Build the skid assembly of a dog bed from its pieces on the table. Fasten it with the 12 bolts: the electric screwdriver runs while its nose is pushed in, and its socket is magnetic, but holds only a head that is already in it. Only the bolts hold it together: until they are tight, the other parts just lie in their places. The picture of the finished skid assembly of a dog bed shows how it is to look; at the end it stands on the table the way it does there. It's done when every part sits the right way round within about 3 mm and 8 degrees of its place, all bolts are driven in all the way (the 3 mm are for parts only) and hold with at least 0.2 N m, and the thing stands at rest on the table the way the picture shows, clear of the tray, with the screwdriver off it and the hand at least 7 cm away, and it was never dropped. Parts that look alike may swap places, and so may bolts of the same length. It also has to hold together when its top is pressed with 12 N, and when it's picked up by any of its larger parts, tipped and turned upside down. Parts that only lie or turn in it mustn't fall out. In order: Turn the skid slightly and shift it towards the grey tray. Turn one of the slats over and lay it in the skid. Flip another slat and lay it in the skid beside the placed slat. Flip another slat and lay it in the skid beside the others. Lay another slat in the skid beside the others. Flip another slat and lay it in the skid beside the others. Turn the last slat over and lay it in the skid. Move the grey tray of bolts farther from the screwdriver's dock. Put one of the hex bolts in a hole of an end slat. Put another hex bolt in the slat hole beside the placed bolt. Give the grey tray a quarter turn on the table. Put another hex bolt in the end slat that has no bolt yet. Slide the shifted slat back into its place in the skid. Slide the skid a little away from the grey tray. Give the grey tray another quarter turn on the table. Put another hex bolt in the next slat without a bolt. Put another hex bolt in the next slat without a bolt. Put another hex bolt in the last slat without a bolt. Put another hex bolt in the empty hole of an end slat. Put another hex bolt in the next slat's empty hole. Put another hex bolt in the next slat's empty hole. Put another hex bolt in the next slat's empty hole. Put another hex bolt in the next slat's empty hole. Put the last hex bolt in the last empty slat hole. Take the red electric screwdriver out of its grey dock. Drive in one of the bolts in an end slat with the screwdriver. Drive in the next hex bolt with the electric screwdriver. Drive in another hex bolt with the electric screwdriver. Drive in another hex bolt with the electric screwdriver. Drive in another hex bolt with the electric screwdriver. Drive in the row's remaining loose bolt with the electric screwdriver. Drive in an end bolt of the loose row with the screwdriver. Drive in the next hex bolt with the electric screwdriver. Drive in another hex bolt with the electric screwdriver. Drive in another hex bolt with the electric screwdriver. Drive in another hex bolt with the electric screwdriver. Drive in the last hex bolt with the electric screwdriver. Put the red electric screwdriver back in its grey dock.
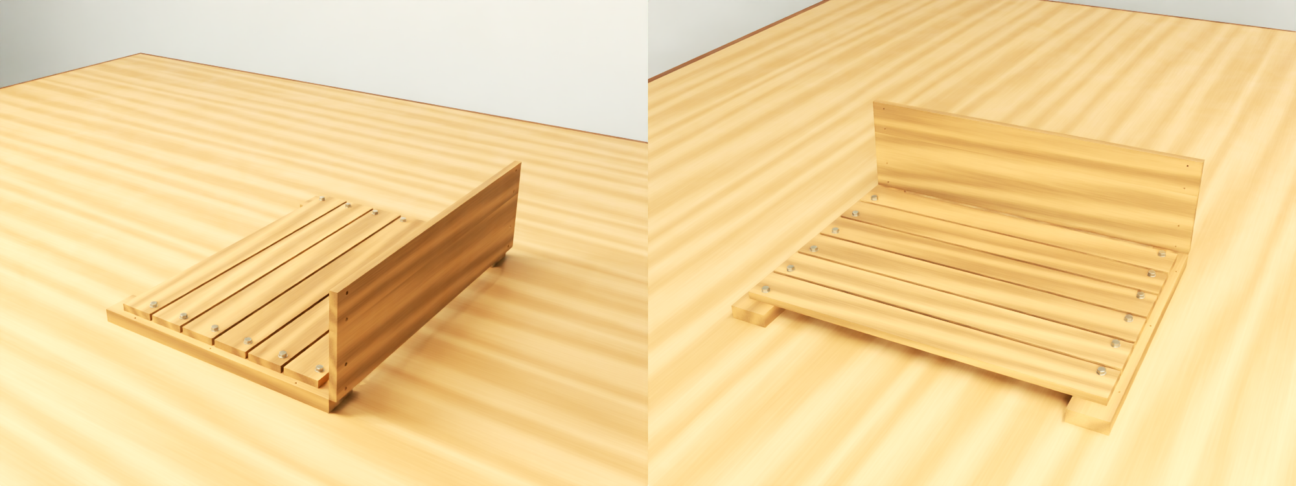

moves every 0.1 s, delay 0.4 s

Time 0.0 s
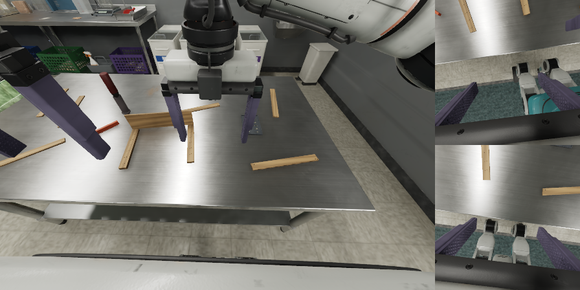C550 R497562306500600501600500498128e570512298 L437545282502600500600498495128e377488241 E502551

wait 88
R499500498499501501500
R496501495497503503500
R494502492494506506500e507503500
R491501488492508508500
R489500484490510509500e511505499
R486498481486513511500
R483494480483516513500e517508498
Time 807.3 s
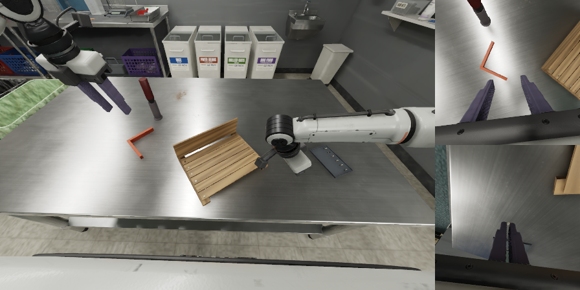C550 R569616315550586505474510596005e602536289 L420572344507598520597498477056e376527273 E502551

R446499493497502516500e486504507
R446500492498502516500
R446500492499501515500
R446500493498501515500
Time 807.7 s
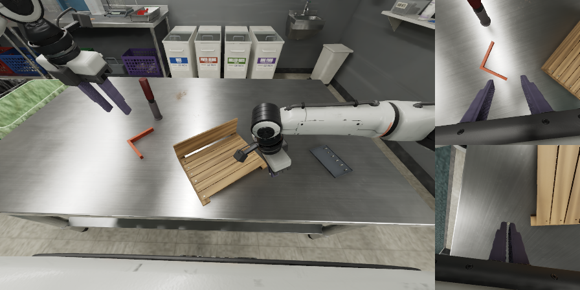C550 R545615312529596501474507596005e596538293 L420572344507598520597498477056e376527273 E502551

R445500494498502516500
R446502494499502516500
R447503494499502516500e486512502
R451505494499501515500
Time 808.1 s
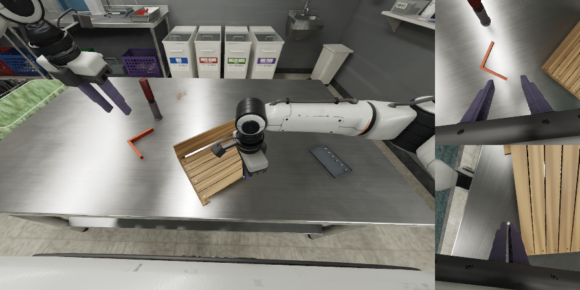C550 R521615309507600498475504597005e588542296 L419572344507598520597498477056e376527273 E502551

R457507495499501513500
R469507496500501509500
R481506498500501505500
R490504499
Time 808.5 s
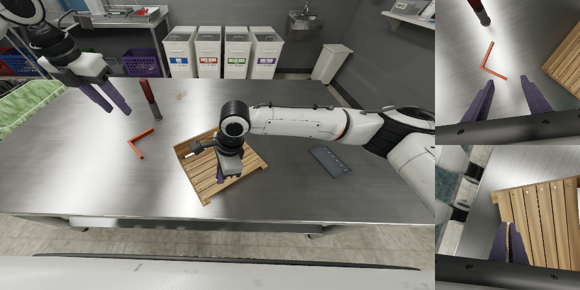C550 R497618306484599495477501597006e581549297 L420573344507598520597498477056e376527273 E502551

hold
hold
hold
hold
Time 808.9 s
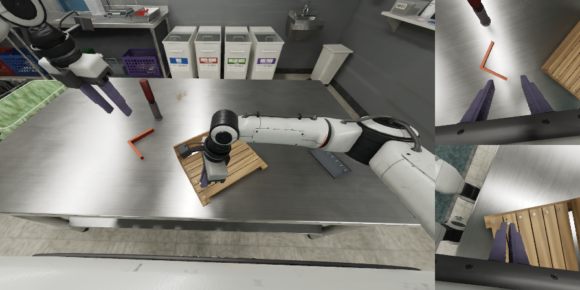C550 R487620305475597495478500598006e577553297 L420573344507598520597498477056e376528273 E502551

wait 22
R500501500
R500506499
R500512498
R500515498
R500515499
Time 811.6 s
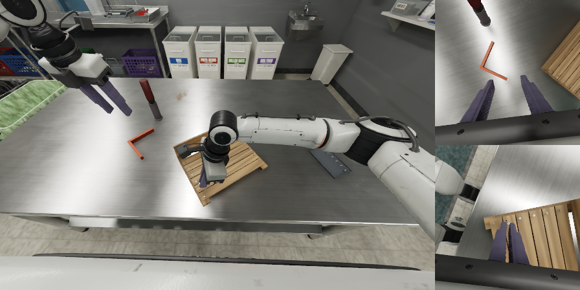C550 R487620305475597495478499598006e577553297 L420573344507598520597498477056e376528273 E502551

R500512500
R500507501
R500503501
R499502502
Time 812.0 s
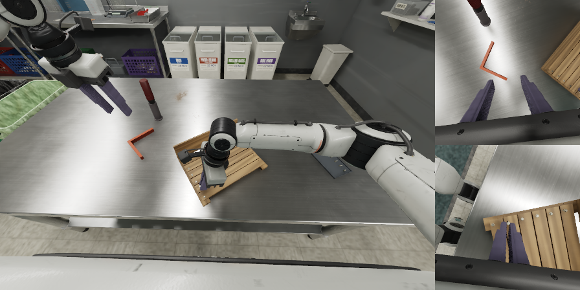C550 R487626304475597495478500598006e577556296 L420573344507598520597498477056e376528273 E502551

hold
R499502500
R499502499
R499502498
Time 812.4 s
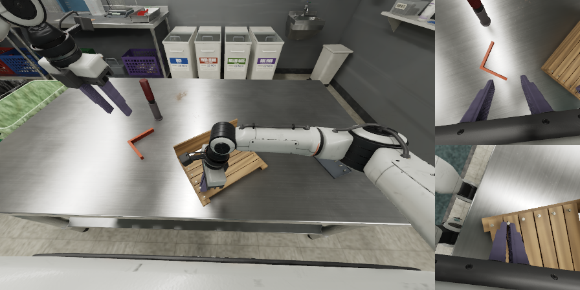C550 R487628305475597495478500598005e577557296 L419573344507598520597498477056e376528273 E502551

R500502498
R501502498
R502502498
R502502499
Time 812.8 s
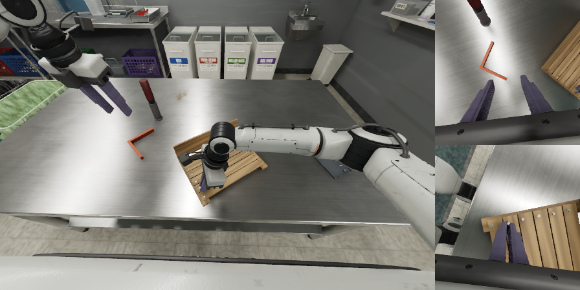C550 R487628304475597495478499598005e577557296 L419573344507598520597498477056e376528273 E502551

R502502500
R502503501
R501503501
hold
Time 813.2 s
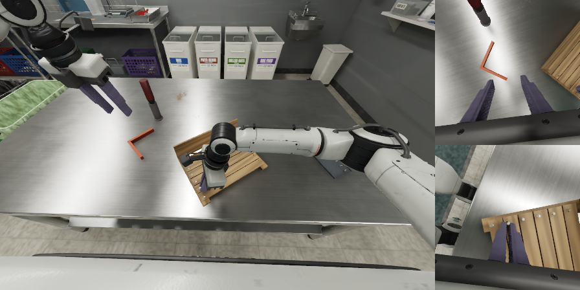C550 R487628304474596495478499598006e578557296 L420573344507598520597498477056e376528273 E502551

R500504501
R500504500
hold
hold
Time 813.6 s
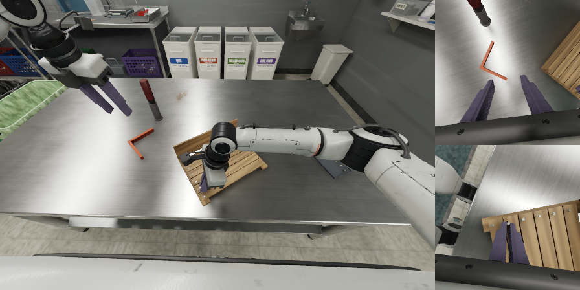C550 R487628304474596495478500598005e577558296 L419573344507598520597498477056e376528273 E502551

R500505500500500500500
hold
hold
R500503500
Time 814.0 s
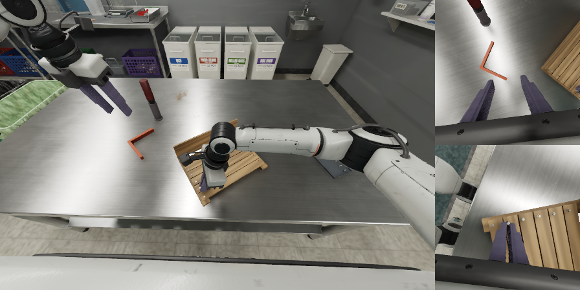C550 R487628304474597495478499598005e577558296 L419573344507598520597498477056e376528273 E502551

R500502500
R500500500
R500498499
R500497499
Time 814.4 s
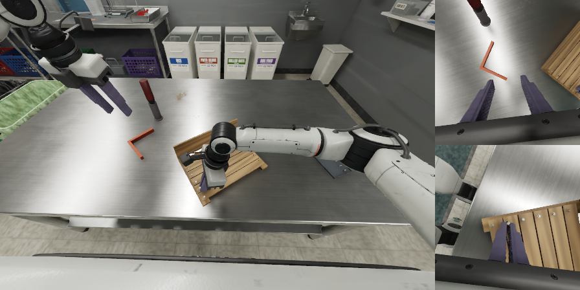C550 R487628304474596495478499598005e577558296 L419573344507598520597498477056e376528273 E502551

hold
hold
hold
hold
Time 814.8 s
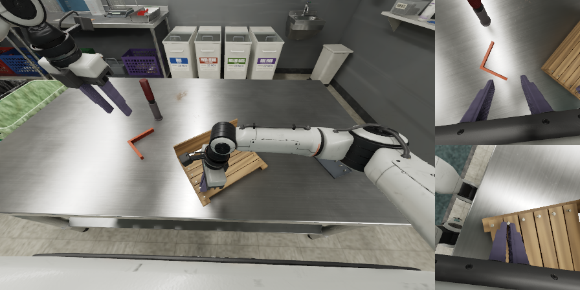C550 R487627304474597495478499598005e577557296 L419573344507598520597498477056e376527273 E502551

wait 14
R500501500
R500503500
R499504501
R499502502
hold
R499501501
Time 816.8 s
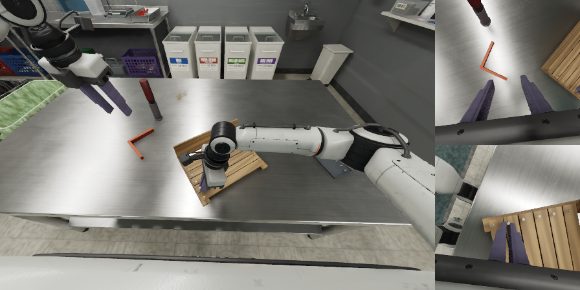C550 R487628304474597495478499598006e577557296 L420573344507598520597498477056e376528273 E502551

R499502500
R499502498
hold
R501500498
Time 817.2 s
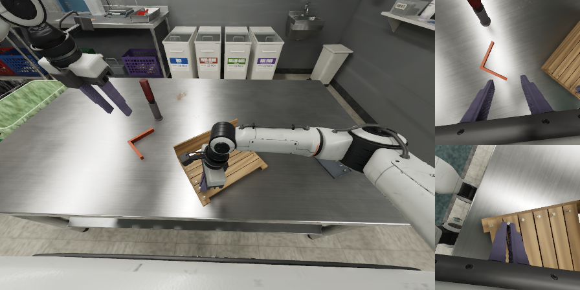C550 R487628304474597495478500598005e577558296 L420573344507598520597498477056e376528273 E502551

hold
R502500500
hold
R501501502
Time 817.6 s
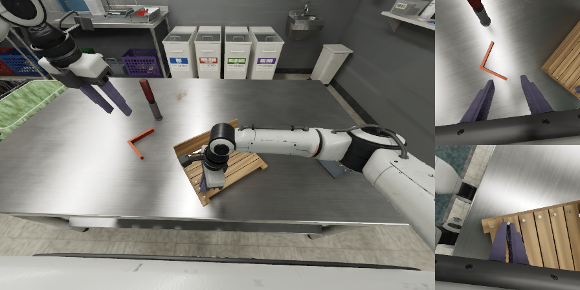C550 R487629304475597495478499598005e577558296 L419573344507598520597498477056e376528273 E502551

hold
R500500502
R500501501
R500502500
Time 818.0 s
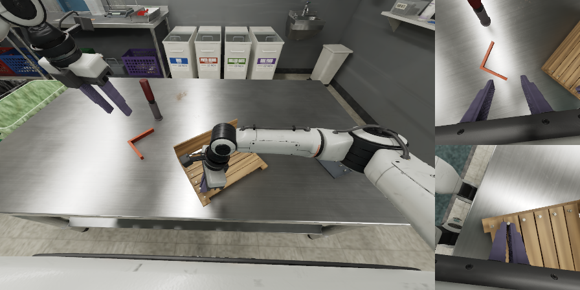C550 R487629304474596495478499598006e577558296 L420573344507598520597498477056e376527273 E502551

hold
hold
hold
hold
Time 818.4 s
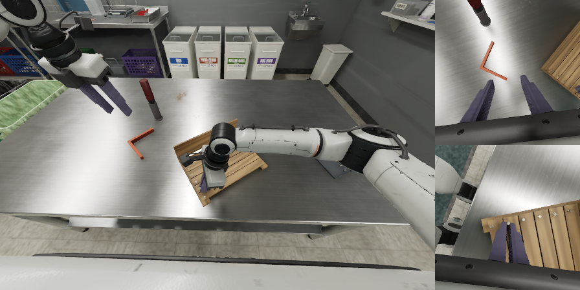C550 R487629304474597495478500598006e577558296 L420573344507598520597498477056e376528273 E502551

hold
hold
hold
R500502500500500500514
R500502500500500500505
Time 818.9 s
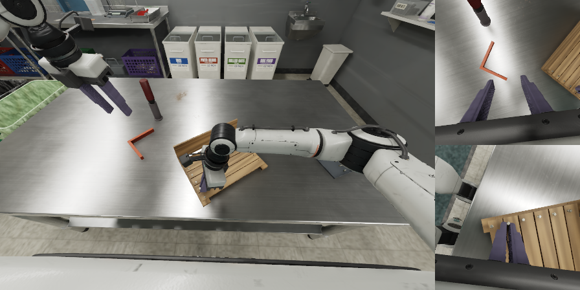C550 R487629304474597495478499598006e577558296 L420573344507598520597498477056e376528273 E502551

hold
hold
hold
R500499500
R500495500
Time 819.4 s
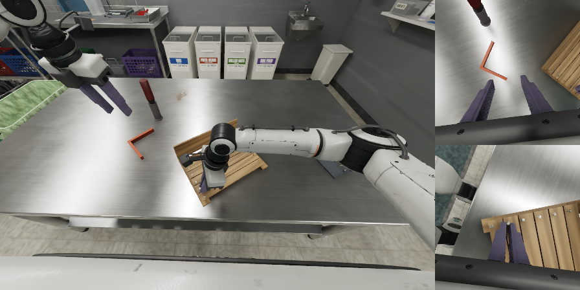C550 R487629304474597495478499598011e577558296 L420573344507598520597498477056e376528273 E502551

R505490502501500498500
R512485504501500495500e501484506
R524485507502500490500
R535487511503499486500
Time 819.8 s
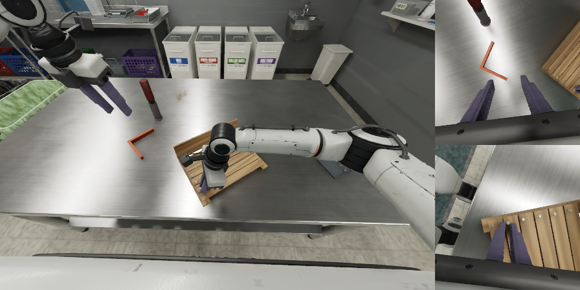C550 R487628304474597495478499598011e577558296 L420573344507598520597498477056e376527273 E502551

R544490514504499484500
R550495516504500483500
R552497517503500483500
R552497518503500483500
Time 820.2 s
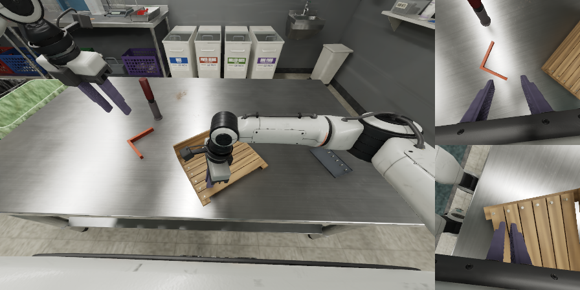C550 R497620307488599498477499597011e578549298 L419572344507598520597498477056e376527273 E502551

R552498517504500483500e509485499
R552499516504499484500
R552499516504499484500
R552499516504500484500
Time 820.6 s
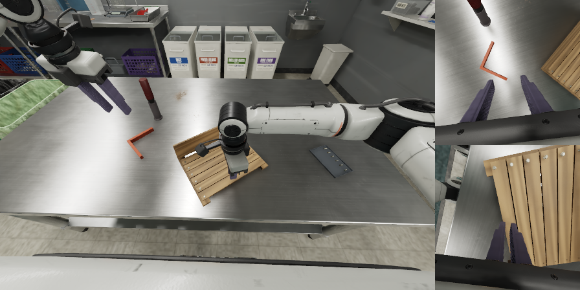C550 R520618315513599504477500597011e583542298 L420572344507598520597498477056e376527273 E502551

R551499517504500484500
R550500517503500485500
R550500517503500485500e507494497
R550501517504499485500
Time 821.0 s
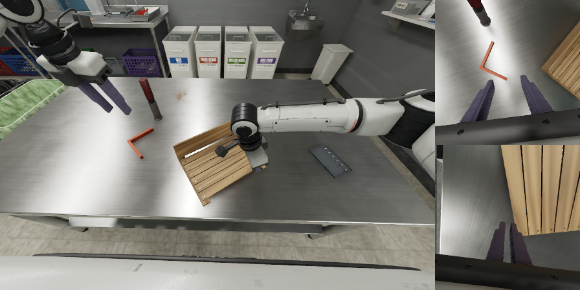C550 R544618322537593510476499597011e588538296 L420572344507598520597498477056e376527273 E502551

R549502517504499485500
R550502517504500484500
R550501517504500484500
R550502516504499485500e505501498
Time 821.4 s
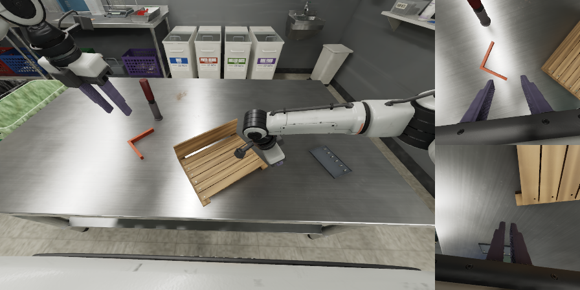C550 R566619330557581514476500597011e592538295 L420574344507598520597498477056e376528273 E502551

R550504516504499485500
R548505517504500485500
R543508515504500486500
R537511513504499488500
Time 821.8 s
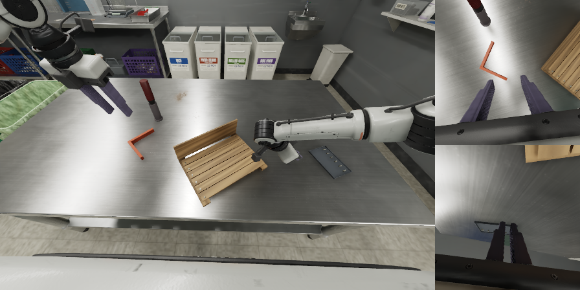C550 R588619337574565519475500597011e594538294 L419573344507598520597498477056e376527273 E502551

R527511509503499492500
R517510505501499496500
R508507502500499498500
hold
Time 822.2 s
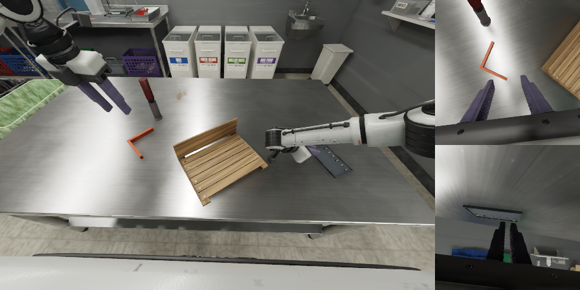C550 R608621343586546522475500597011e594542293 L419572344507598520597498477056e376527273 E502551

hold
hold
hold
hold
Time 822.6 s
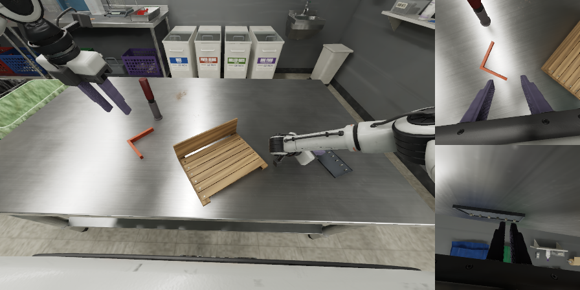C550 R613624345588542523474501597011e594545293 L420572344507598520597498477056e376527273 E502551

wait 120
R502500501
R507501502
R514502502
R521502503e512504492
R526503505
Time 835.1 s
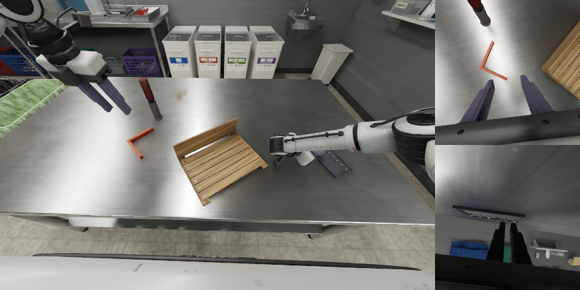C550 R613624345588542523474501597011e594545293 L420572344507598520597498477056e376527273 E502551

R525504505e513506491
R520504504
R513505502e506507495
R505507501
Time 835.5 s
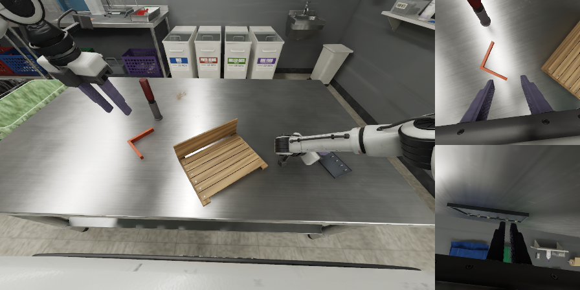C550 R622626347588542523475500597011e598547290 L420573344507598520597498477056e376527273 E502551

R501507500
R500504500501500500500
hold
hold
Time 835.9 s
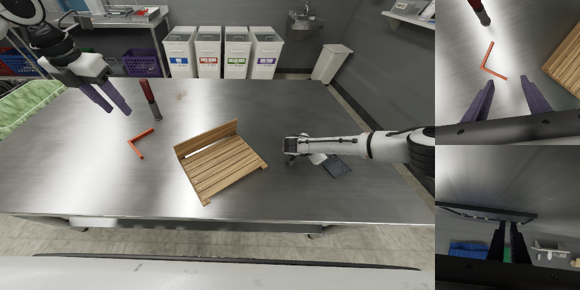C550 R628628348588542523475501597011e601550288 L419573344507598520597498477056e376527273 E502551

R499502500499500501489
hold
hold
R500502499500500500500
hold
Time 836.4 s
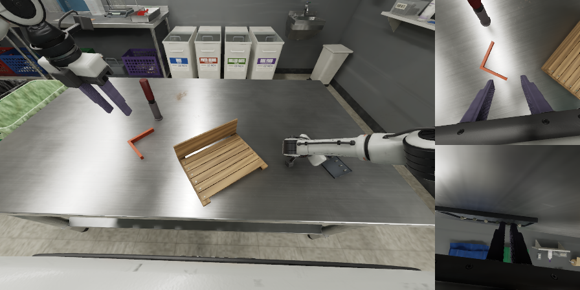C550 R628629348588542523475500597010e601550288 L420573344507598520597498477056e376527273 E502551

hold
hold
hold
hold
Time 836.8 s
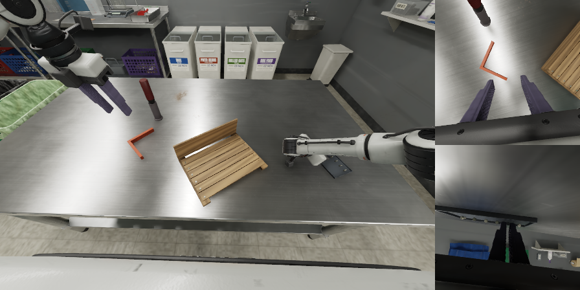C550 R628629348588542523475500597006e601551288 L420573344507598520597498477056e376527273 E502551

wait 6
R499499500
R498495500499500502500
R492488501499502505500
R484483503498503509500
R472482506497504513500
R464484507497505516500
R457487509496506518500
